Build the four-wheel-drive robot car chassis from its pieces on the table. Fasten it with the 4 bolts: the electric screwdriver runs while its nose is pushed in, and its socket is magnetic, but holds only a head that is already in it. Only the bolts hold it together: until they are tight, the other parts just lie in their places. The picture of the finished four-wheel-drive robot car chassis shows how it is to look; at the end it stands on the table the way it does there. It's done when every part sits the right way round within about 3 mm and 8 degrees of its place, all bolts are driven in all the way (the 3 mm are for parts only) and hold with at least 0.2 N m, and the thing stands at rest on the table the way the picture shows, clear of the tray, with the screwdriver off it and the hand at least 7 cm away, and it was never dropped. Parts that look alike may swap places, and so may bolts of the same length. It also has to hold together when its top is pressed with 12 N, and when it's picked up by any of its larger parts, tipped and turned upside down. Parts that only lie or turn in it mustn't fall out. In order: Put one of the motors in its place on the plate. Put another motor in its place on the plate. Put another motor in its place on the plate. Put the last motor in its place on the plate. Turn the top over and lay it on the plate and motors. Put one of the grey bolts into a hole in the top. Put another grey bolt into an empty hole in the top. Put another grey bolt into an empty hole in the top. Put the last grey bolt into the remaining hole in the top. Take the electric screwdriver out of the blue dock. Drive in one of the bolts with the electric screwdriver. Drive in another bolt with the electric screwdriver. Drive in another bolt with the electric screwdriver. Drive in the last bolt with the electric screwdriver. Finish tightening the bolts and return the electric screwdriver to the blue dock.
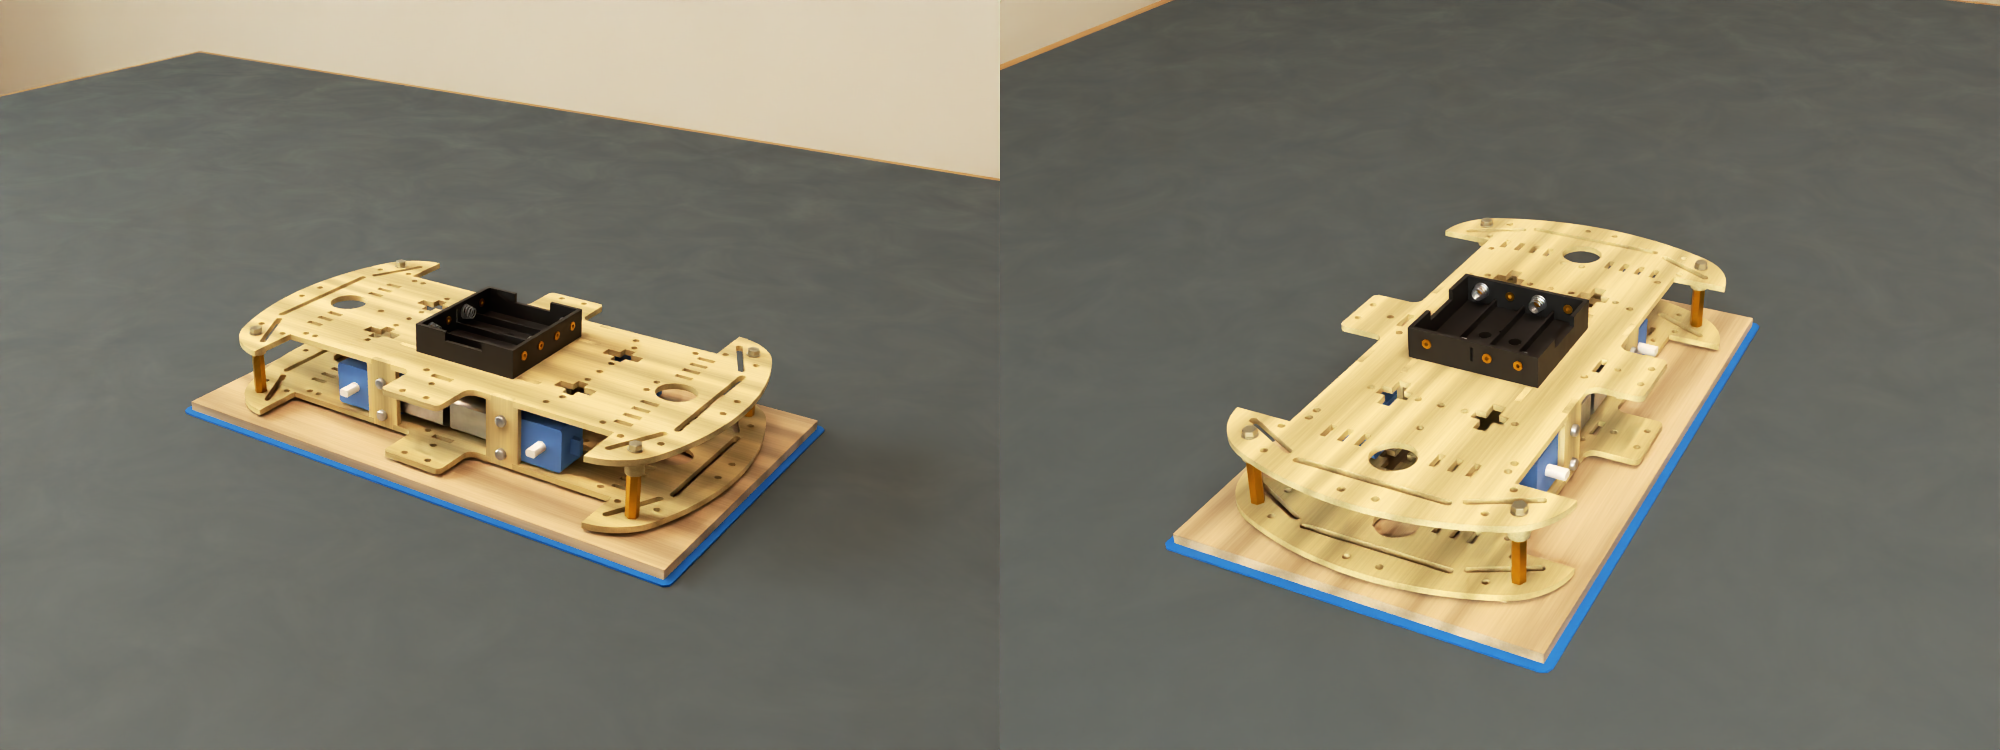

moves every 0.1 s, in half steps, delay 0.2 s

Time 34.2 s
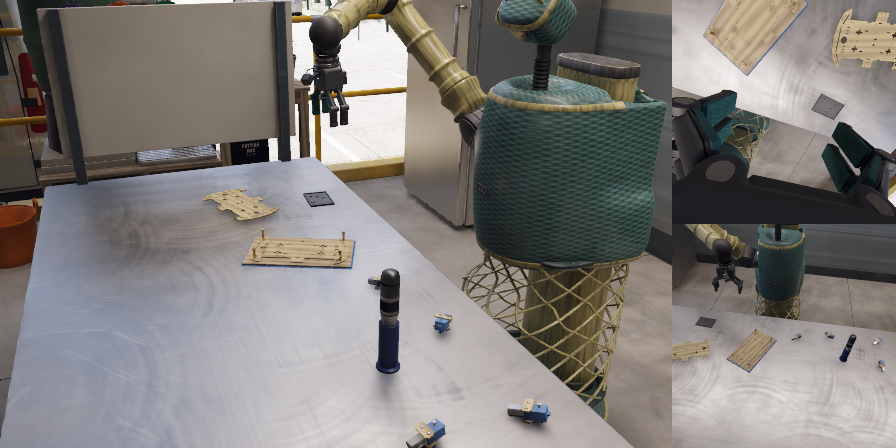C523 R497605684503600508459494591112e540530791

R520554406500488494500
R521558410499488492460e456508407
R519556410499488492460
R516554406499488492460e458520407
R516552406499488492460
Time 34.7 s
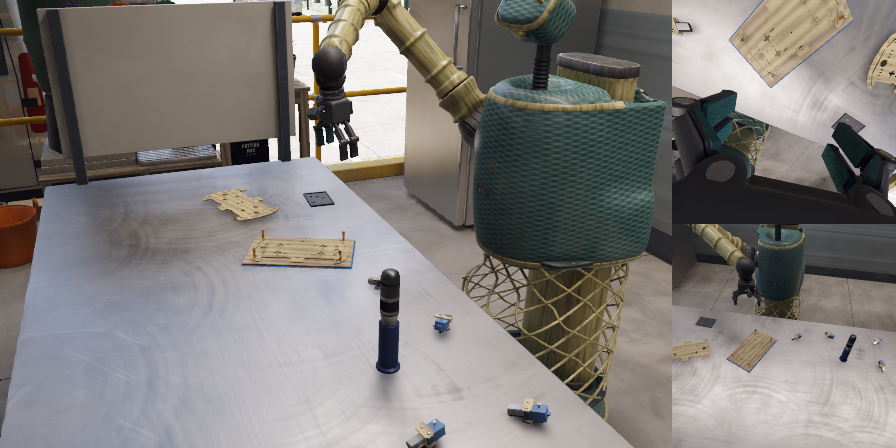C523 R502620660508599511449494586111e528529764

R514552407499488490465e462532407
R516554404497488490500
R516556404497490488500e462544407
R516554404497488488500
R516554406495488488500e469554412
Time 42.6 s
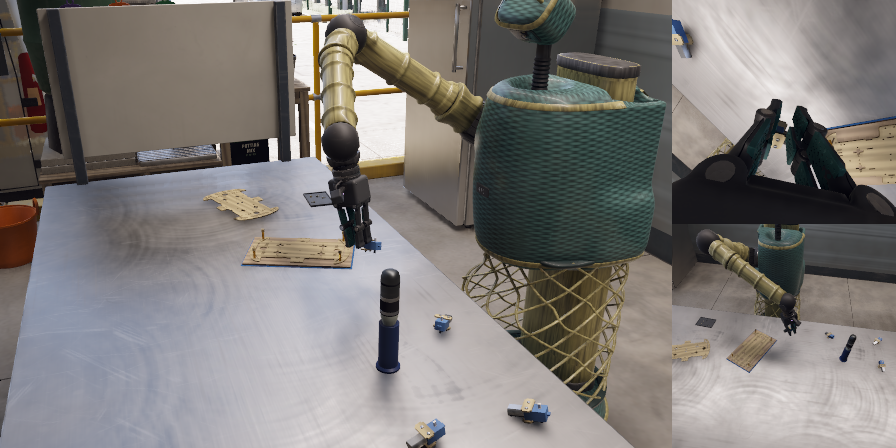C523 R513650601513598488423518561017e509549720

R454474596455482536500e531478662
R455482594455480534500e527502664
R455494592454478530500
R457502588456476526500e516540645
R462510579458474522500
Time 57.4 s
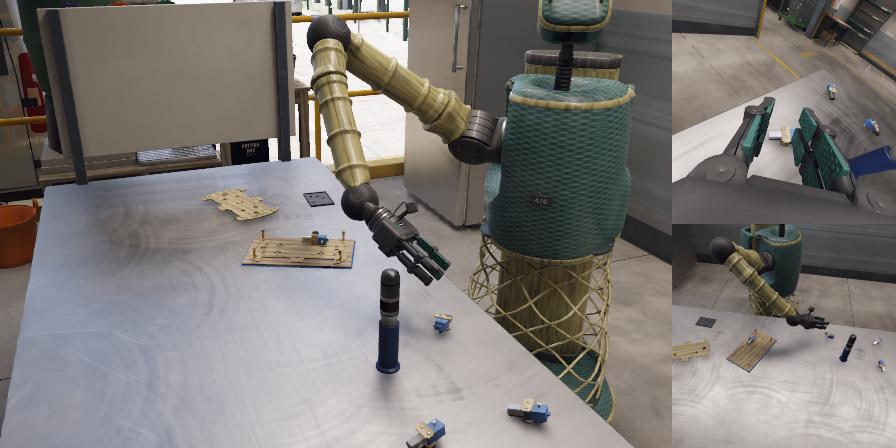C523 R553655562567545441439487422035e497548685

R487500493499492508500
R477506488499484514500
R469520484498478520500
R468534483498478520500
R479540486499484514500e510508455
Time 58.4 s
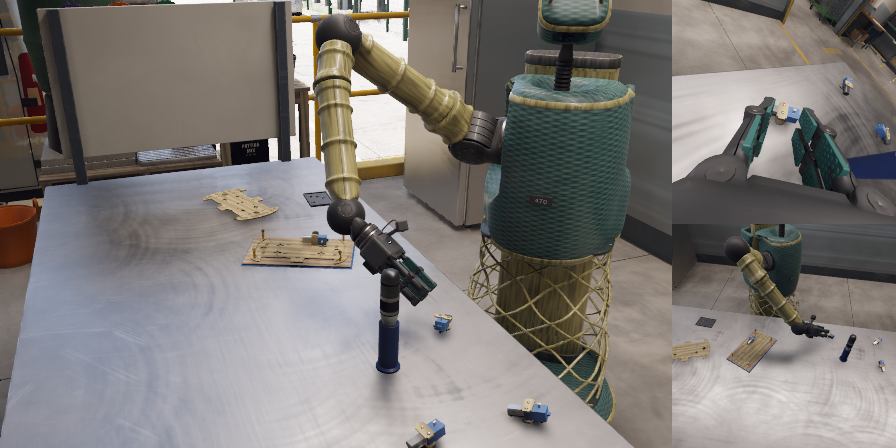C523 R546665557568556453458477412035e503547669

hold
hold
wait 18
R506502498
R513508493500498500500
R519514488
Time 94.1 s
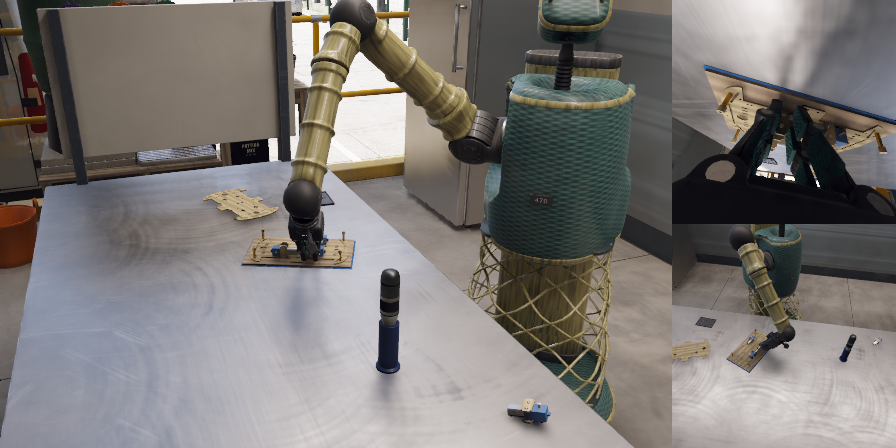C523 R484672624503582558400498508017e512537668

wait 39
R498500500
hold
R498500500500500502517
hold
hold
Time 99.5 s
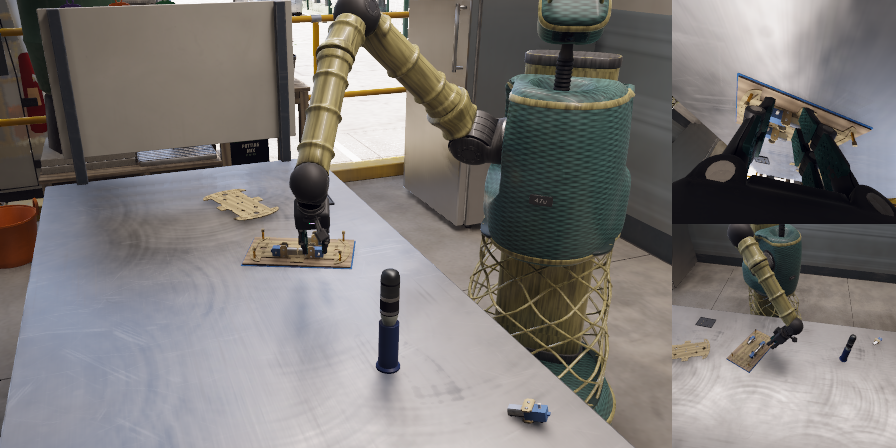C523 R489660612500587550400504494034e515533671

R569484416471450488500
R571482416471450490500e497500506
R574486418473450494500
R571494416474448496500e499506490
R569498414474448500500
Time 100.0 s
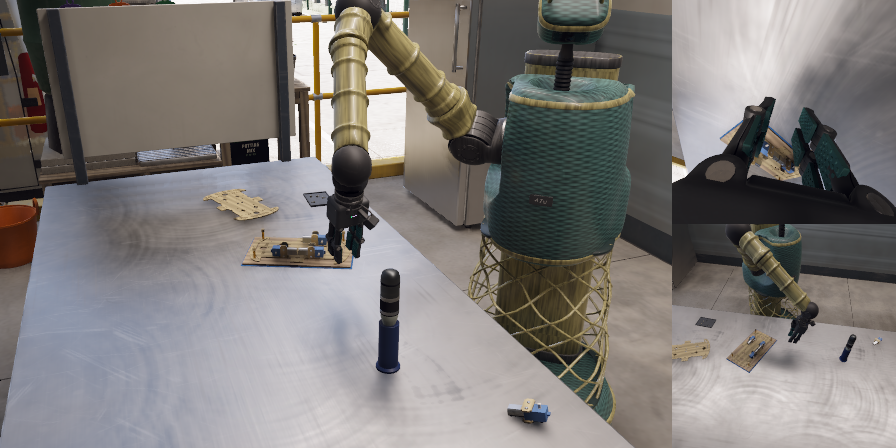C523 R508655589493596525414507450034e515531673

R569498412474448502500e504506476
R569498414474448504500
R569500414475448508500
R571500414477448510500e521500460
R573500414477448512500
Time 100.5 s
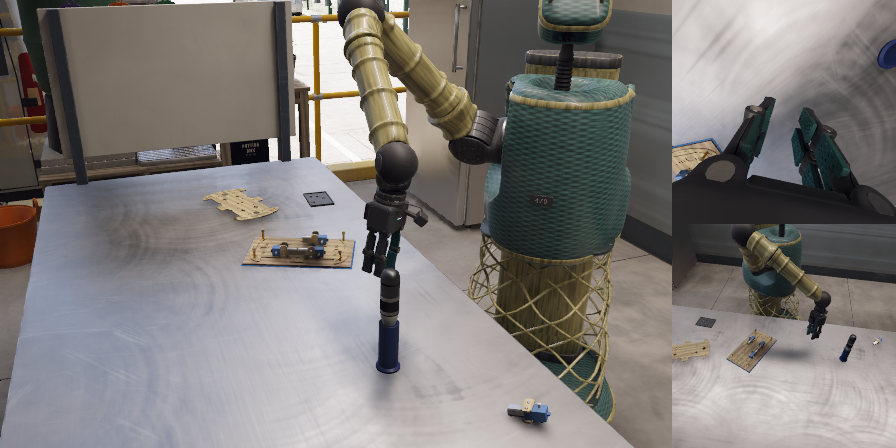C523 R526653565486599498448491415034e518532667

R567502414477448516500
R567502414478448520500e542496448
R571506414478450522500
R571510414478452524500
R573508414480452526500e575490432
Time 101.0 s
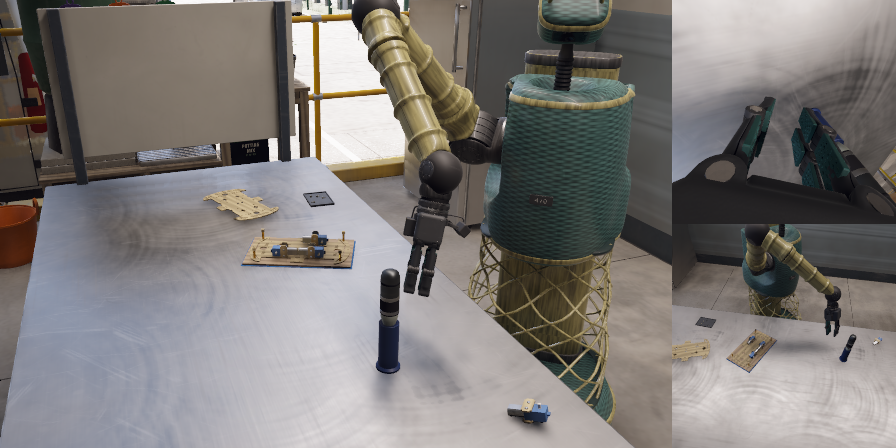C523 R545653542480593471495469405034e527531654

R575508414480454528500e579496431
R571510412481456532500e583502429
R571508410479456534500
R573508412481458536500e567520432
R572514420481460538500
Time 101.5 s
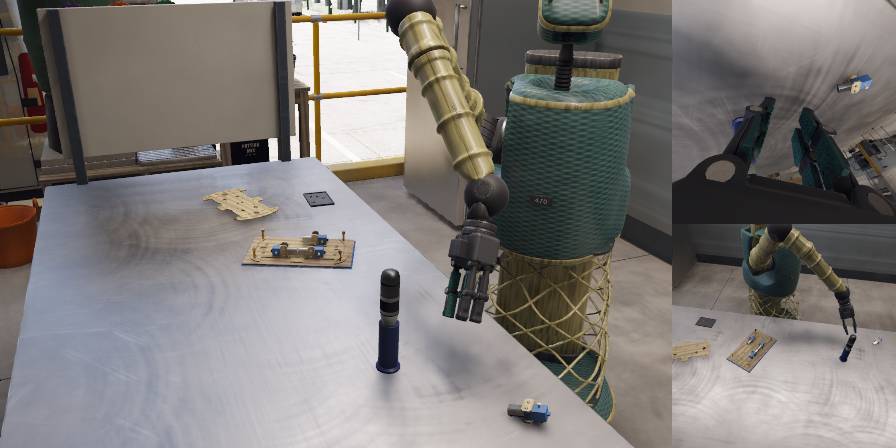C523 R564656518476581446543459420034e547530635

R566522422481464538500
R560528425483468536500
R551530436486476529500
R536528449490482523500e520546452
R515524463493490513500
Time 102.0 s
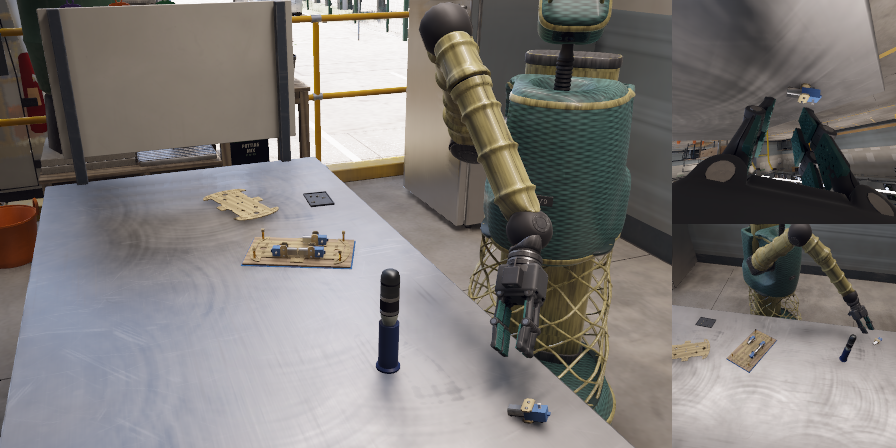C523 R582660496474562426580470447034e563538617

R500520472
hold
R498504496
hold
hold
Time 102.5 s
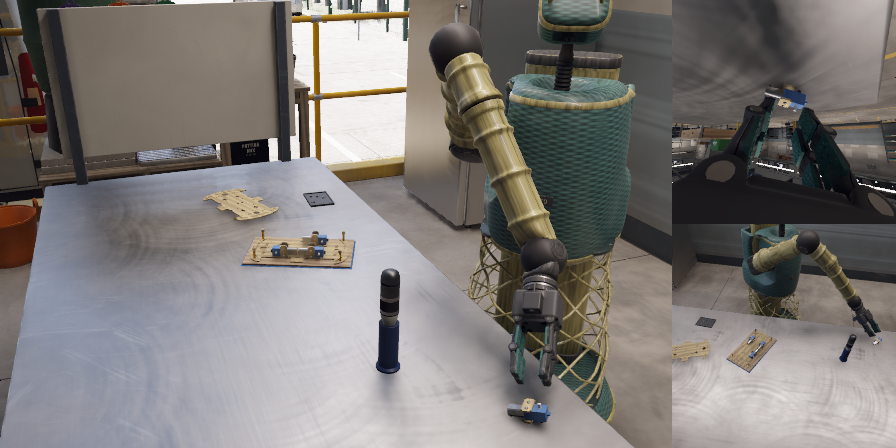C523 R586665487474556421586477455034e566547608

hold
hold
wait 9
R500502498
R497508492
R495512486
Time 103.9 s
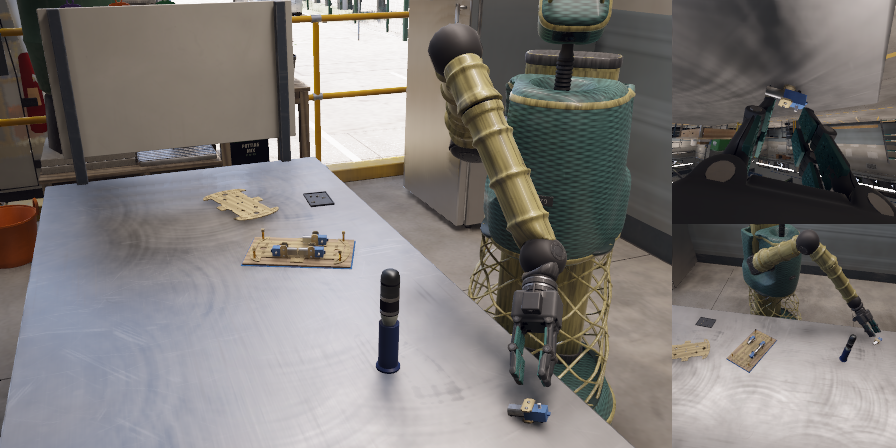C523 R586665487474556421586476455034e566547608

R493514483500502502500
R493514485
R497512484
R497508486
R499506490
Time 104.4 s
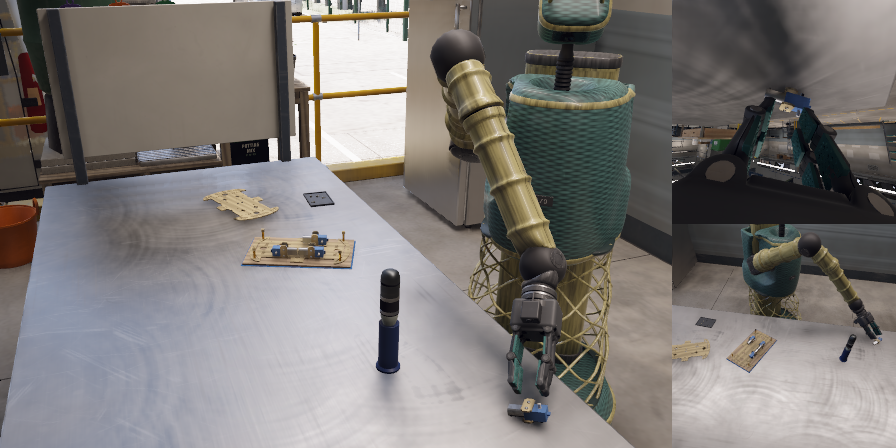C523 R584669483473556421586477455034e567550606

R502506494
R500504496
hold
hold
R502500500500500500466
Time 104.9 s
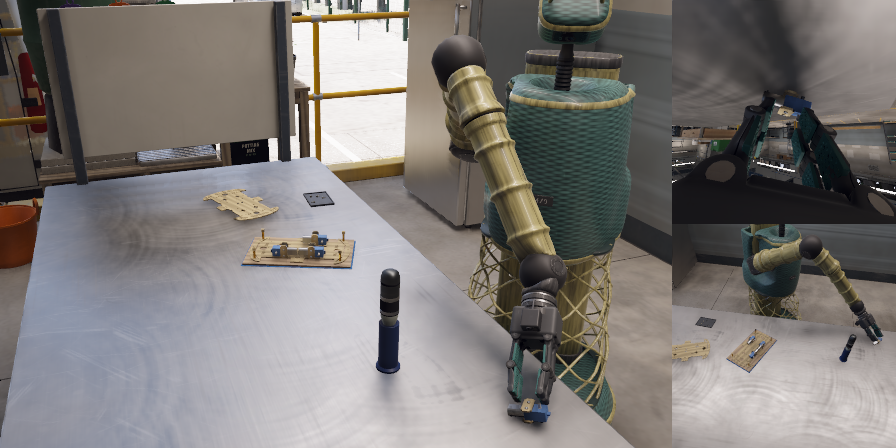C523 R584670481473556421586477455034e567552604

hold
hold
hold
hold
hold
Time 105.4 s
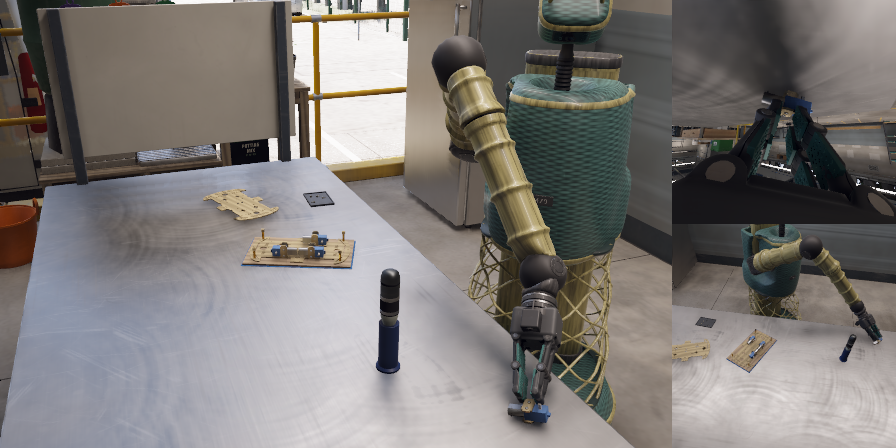C523 R584671481473556421586477455017e567552604

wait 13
R500494500
R498476500
R502458506500500498500
R516442523502502494500
R528436544501506488500
R535436565500510476500e474442556
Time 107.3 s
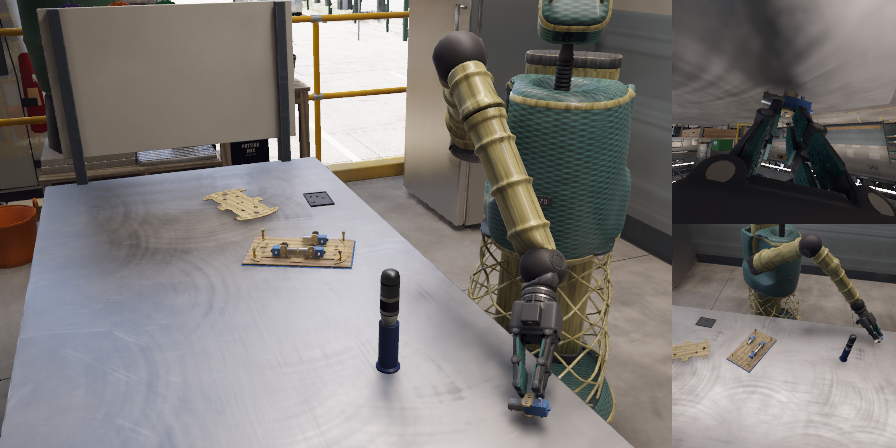C523 R584666481474556421586477455017e568549606

R535440579499516462500
R523444582500520452500
R516448579504524446500
R510456571505526443500
R503464564505528443500e417490565
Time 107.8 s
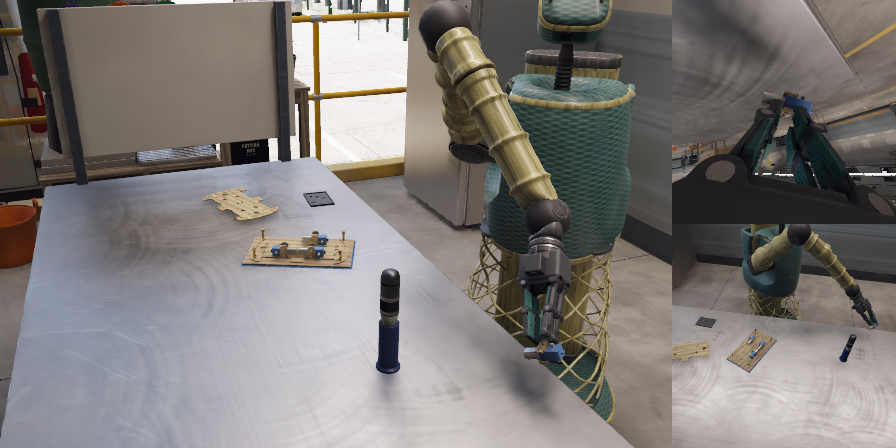C523 R592650498481561424571455446017e560535621

R494472555508528445500
R486478545510526451500
R485486535509522459500
R484492527507520465500e446514532
R484498519506516473500
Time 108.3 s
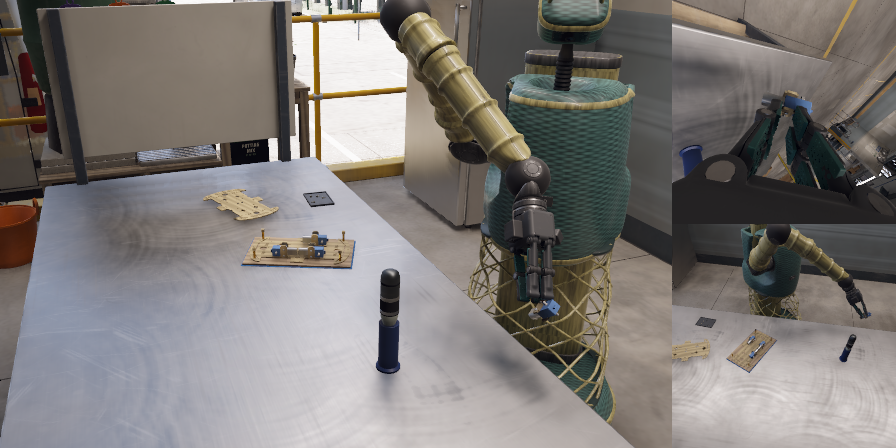C523 R592640515496572430527434430017e540531638

R489498513505512482500
R497498506503506492500
R500500500502502498500
hold
hold
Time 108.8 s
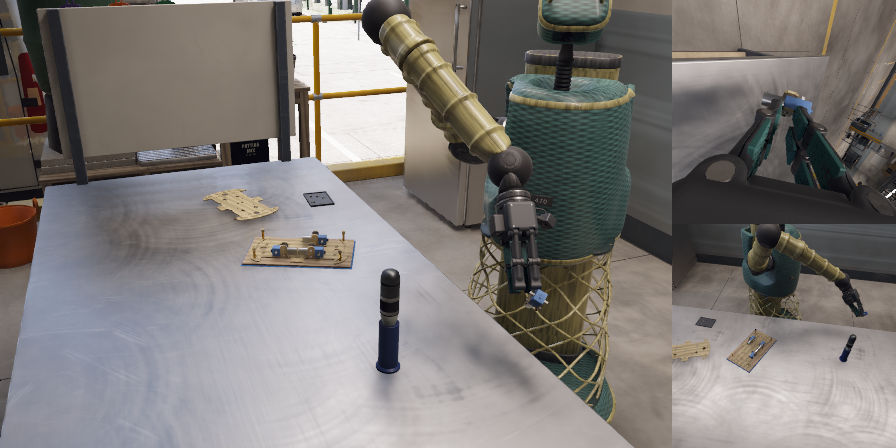C523 R589639519503575434503434425017e531534644

hold
R498498502 B499500497
R490498505500502500500 B498500490
R473498512500504500500 B496500479
R454498522500506500500e472502528 B493500466
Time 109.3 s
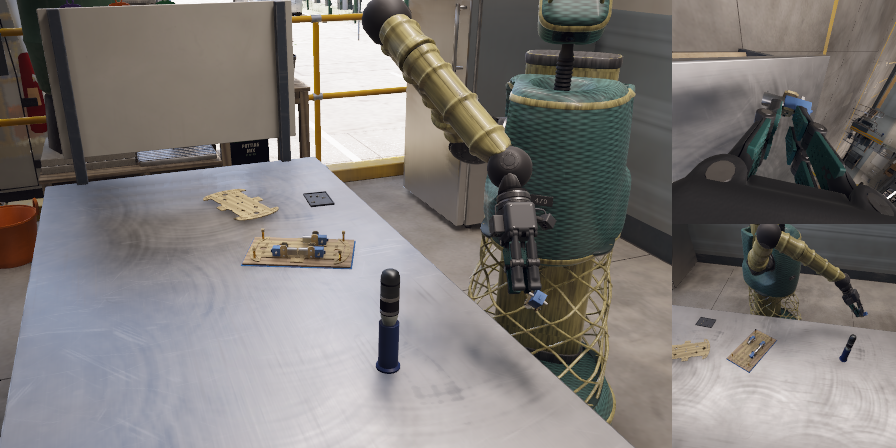C523 R588640520502575434503434425017e531534644

R442498529498508498500 B491500456
R440498533498510498500 B489501447
R446500532500510500500 B487501438
R457496534502508502500e481502536 B486501432
R464496531500508502500 B485501427
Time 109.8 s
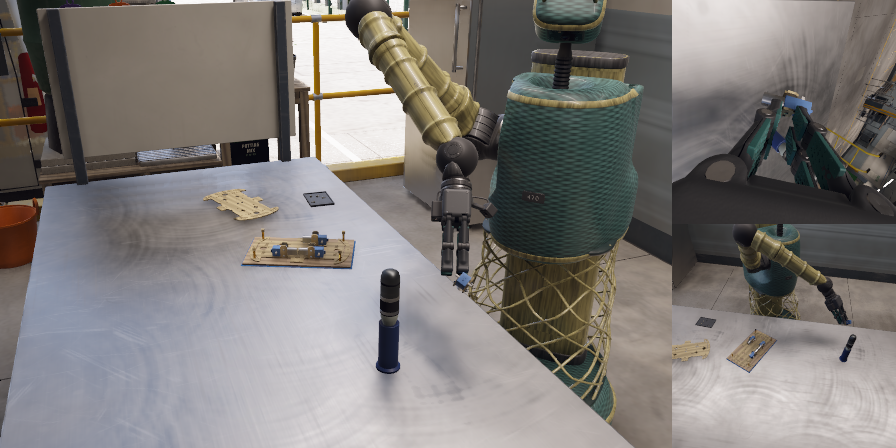C523 R554640541490575434487434426017e521534674

R472500524500506500500 B484501423
R482500520500504500500 B483501422
R489498515 B483501422
B484501424
R504500496 B485501427
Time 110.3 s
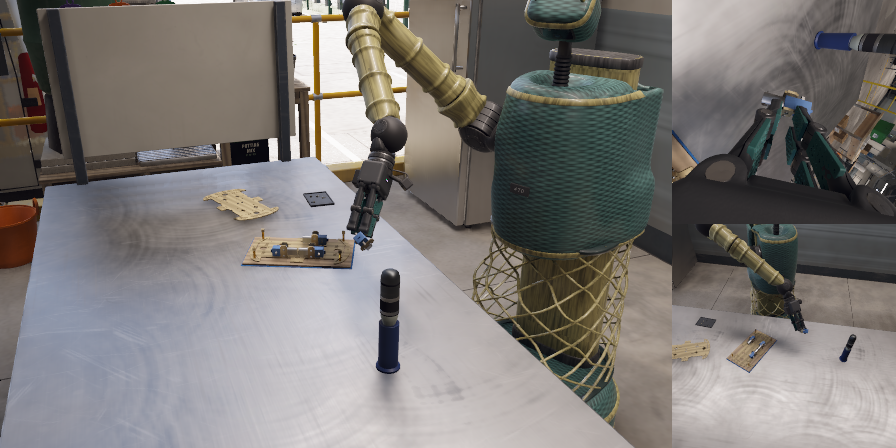C523 R512640592468575442464434434017e522535729

R511498485 B486501434
R516498473500498500500 B487501441
R517500462500494500500 B489501450
R519502456500492500500e495502466 B492501459
R522500448500492500500 B494500470
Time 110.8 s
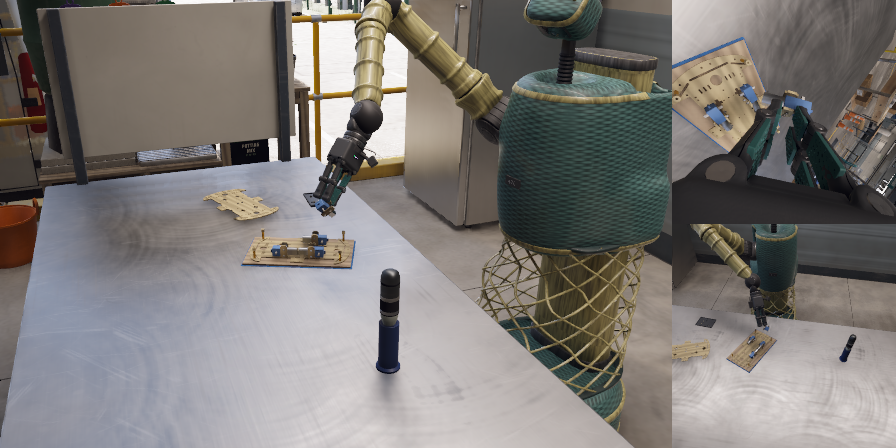C523 R495639639455575452448434446017e539534768

R523500440500492500500 B496500481
R527498436500490500500e494502450
R525498438500490500500
R518502452500492500500
R514500473
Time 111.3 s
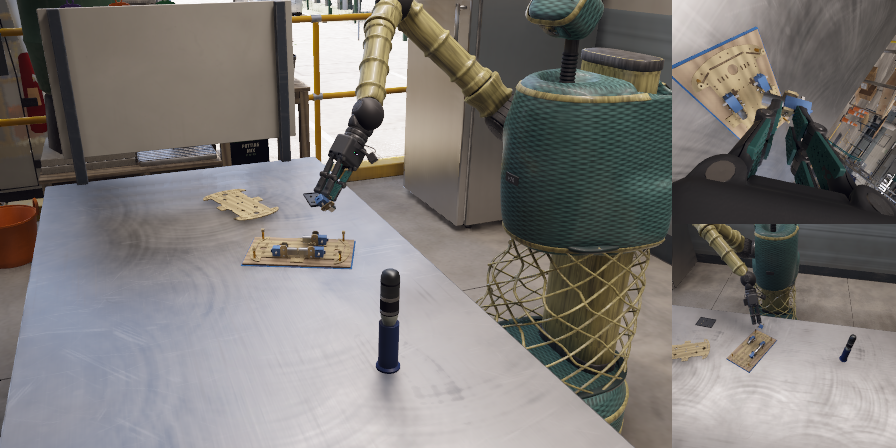C523 R496639643454575453447434447017e545534771

R509496487
R502498496500498500500
hold
hold
hold
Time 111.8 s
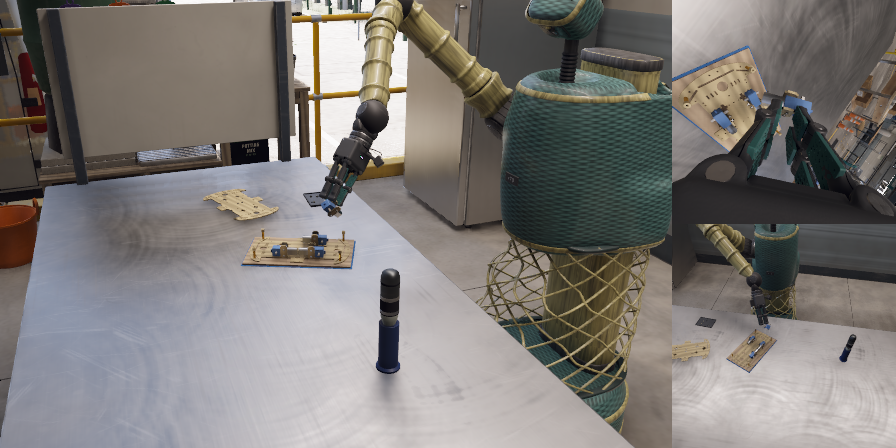C523 R499640636456575451449434444017e545533765

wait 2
R500500502500502498500
R501498508495506490500
R499498516490512481500
R494500531486522471500
R487504541483528463500
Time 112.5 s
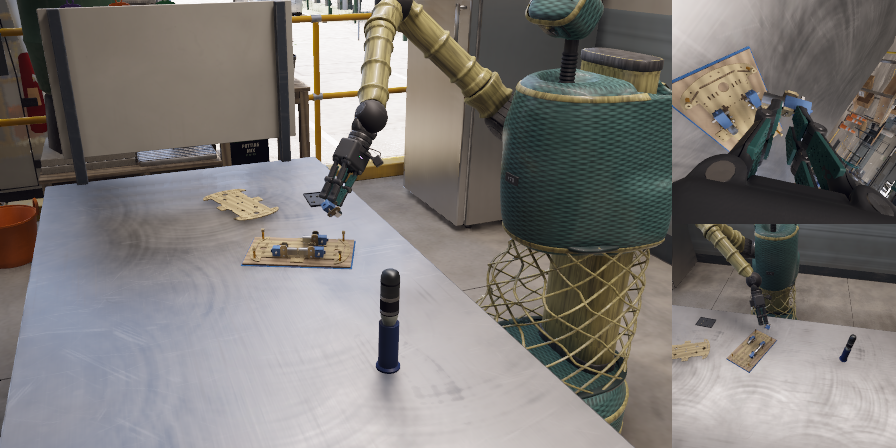C523 R499640637457576451446435446017e545534766

R480510546480532457500e466552577
R470516549482534453500
R456522550484536451500
R448528548486536451500
R440538547488536453500e458586556
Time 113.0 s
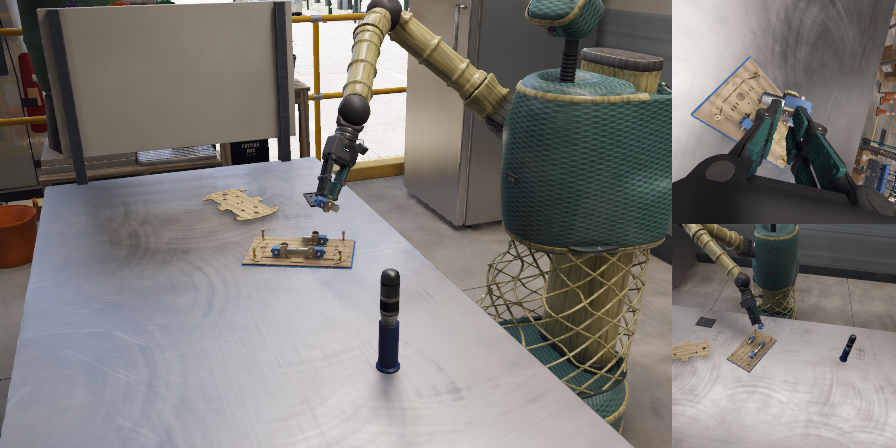C523 R494642647471581448416453474017e538544783

R433546544490534457500
R431550534493528466500
R436550521496520476500
R451548510499510486500
R466546505500504494500
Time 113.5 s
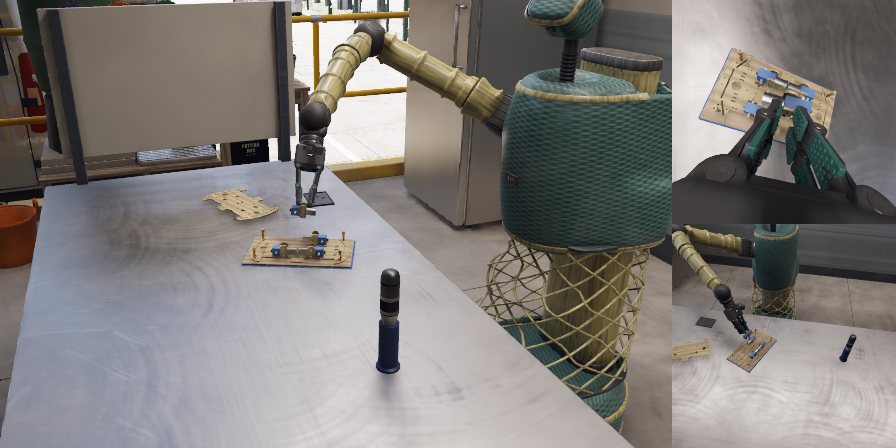C523 R478652659489584446401491506017e528565795

R482540501e488526495
R496530500
R500516500
hold
hold
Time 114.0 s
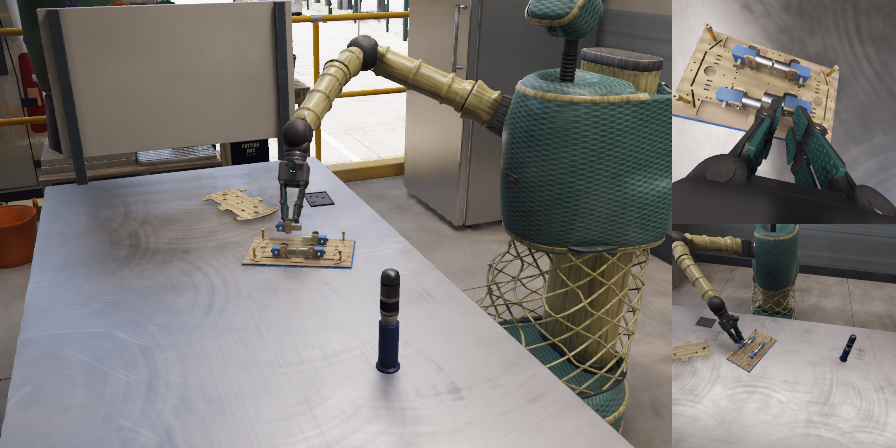C523 R470664661492584446401498511017e524575794

hold
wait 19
R502500500
R500506502498500500500
R498512502
R498518502496498500500
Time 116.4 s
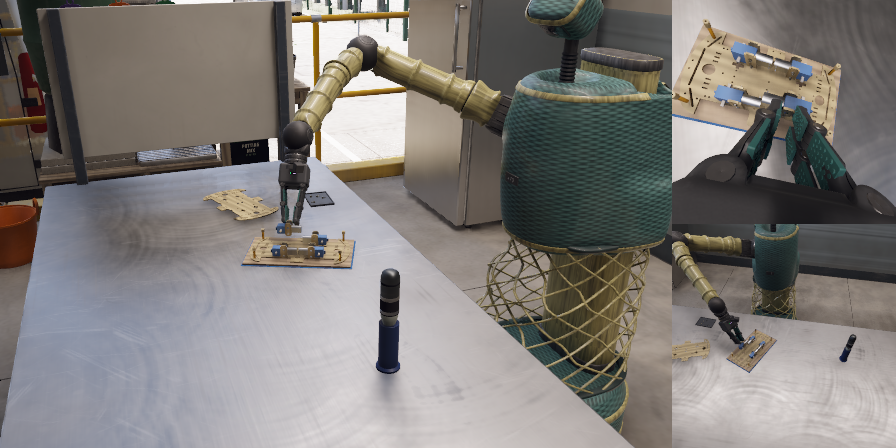C523 R470665661492584446401498511017e523575794

R500520500494498500500
R500518500
R500514500
R502510500
R502506500
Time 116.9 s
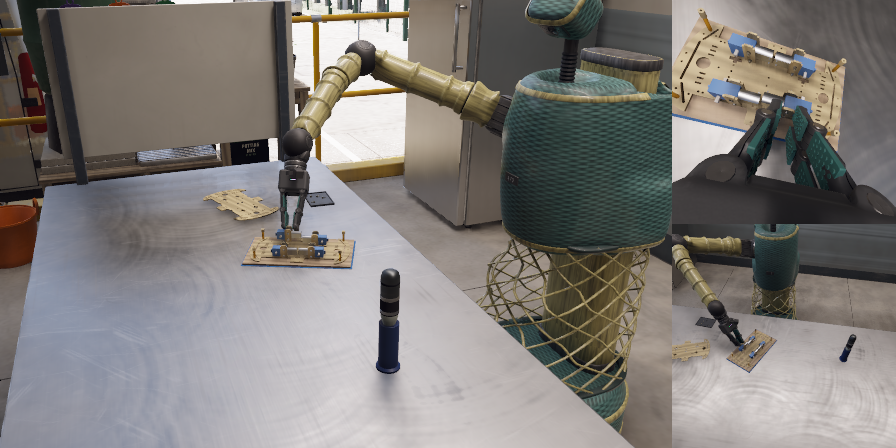C523 R469670661492582443401498510017e522579795

R500502500
R500502500
R500502500
R500502500
R500502500
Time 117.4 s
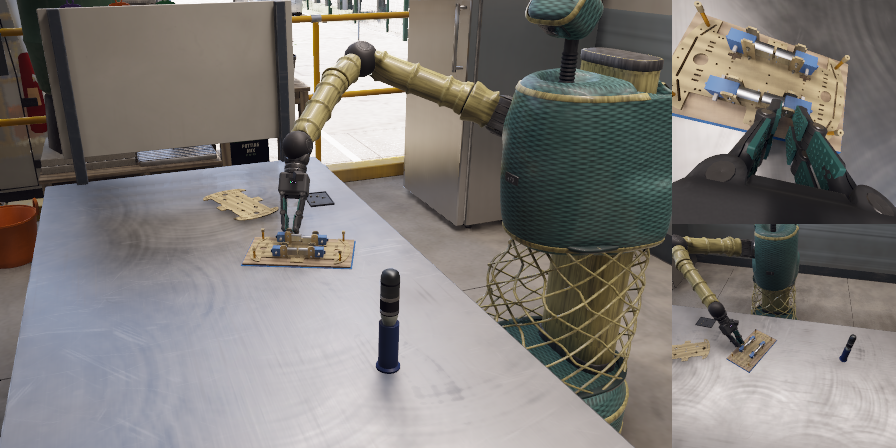C523 R469671662492582443401498510017e522579795

R500504500
R500504500
R500506500
hold
hold
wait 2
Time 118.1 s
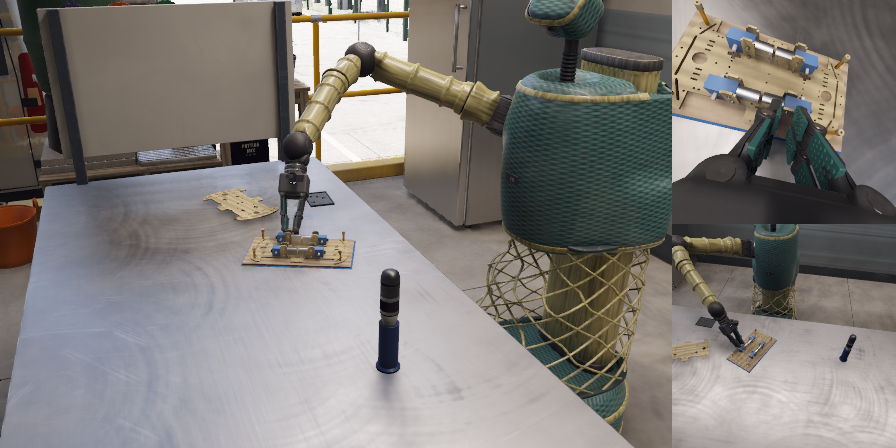C523 R469672662492582443401498510017e522580795

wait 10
R502506500
R504506500502498498500
Re498510502
R504504500
hold
R504504498502500500500
hold
R500504498
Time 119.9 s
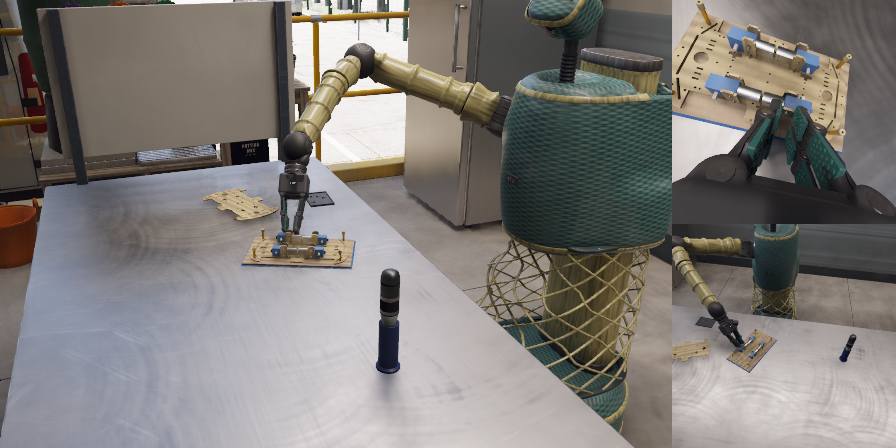C523 R469672662493582443401498510017e522581796

hold
hold
hold
hold
hold
hold
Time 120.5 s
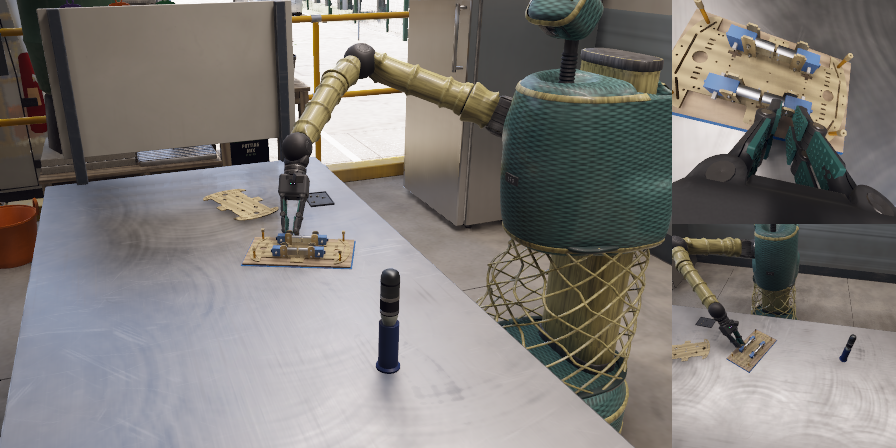C523 R469672662493582443400498510017e522581795

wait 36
R500500500
R500502500
R498502502
R498502500500500500517
R500502500
hold
hold
hold
hold
hold
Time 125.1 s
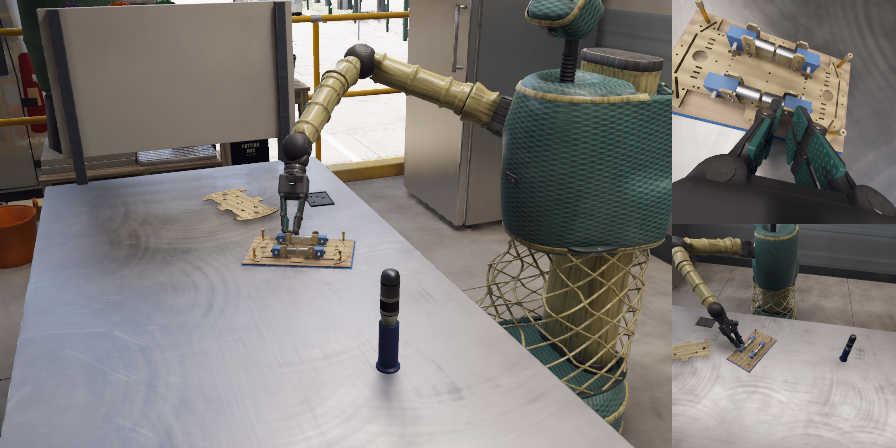C523 R469672662493582443400498510017e522581796

hold
R500498500
R501486508
R502470520
R501454538498510498500
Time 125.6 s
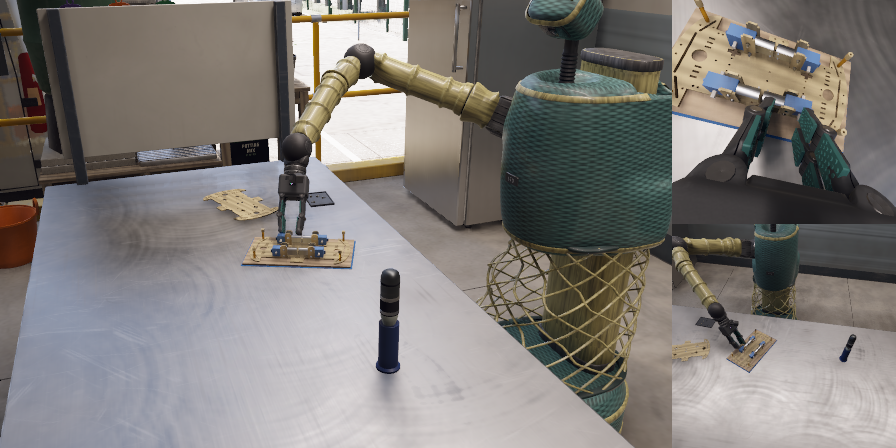C523 R469673662493582443400498510035e522581796

R496448552494522495500e529470556
R487460561487538491500
R479478566483550487500
R477486564479554486500
R479484564475554486500e543450537
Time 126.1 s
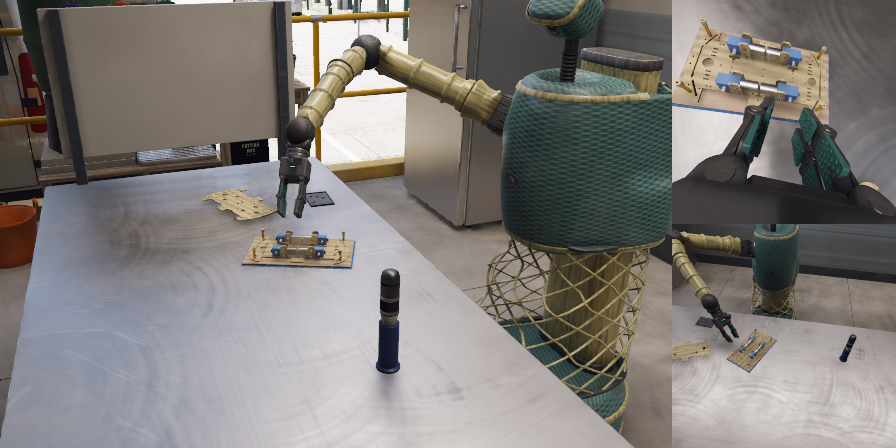C523 R468663673486579441403503526035e528574807

R481486568473554484500
R482492570470554482500
R481496568468552483500
R479498566466548483505
R476496570464548483500
